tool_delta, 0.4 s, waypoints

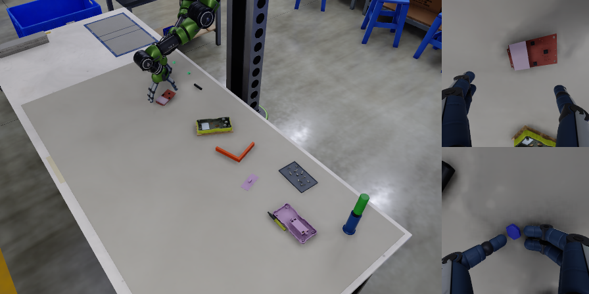R -349 1232 1725, -5 100 -1, 100 5 1, 24, tips 0 -21 129, 12 20 131, -12 20 131. L -296 1149 1466, 1 100 0, 81 0 59, 126, tips 0 75 145, 12 -74 147, -12 -74 147. Base. Camera 1995, 0 73 69, 100 0 0

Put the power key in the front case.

R501500505500500500501t500500500i500501500m500501500 B500500500
